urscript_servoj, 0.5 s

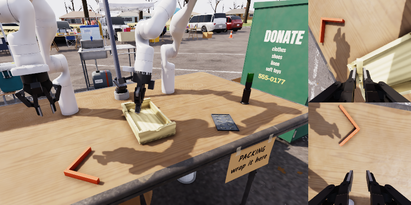R joints 19 16 30 111 -10 55 24, 430 -362 202, 1 -1 -100, 14 -99 1, 31. L joints 9 41 -47 98 39 39 50, 467 -32 144, 15 -26 -95, -83 49 -27, 13. Camera 1073 -218 460, -83 35 -43, 41 91 -4
servoj([0.3266, 0.2822, 0.5203, 1.9323, -0.1680, 0.9571, 0.4122]) # right
rq_move(161) # right
servoj([0.1539, 0.7094, -0.8162, 1.7157, 0.6807, 0.6862, 0.8726]) # left
rq_move(215) # left

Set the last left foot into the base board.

servoj([0.2974, 0.7463, -0.7907, 1.6714, 0.8917, 0.8133, 1.1456]) # left
rq_move(254) # left
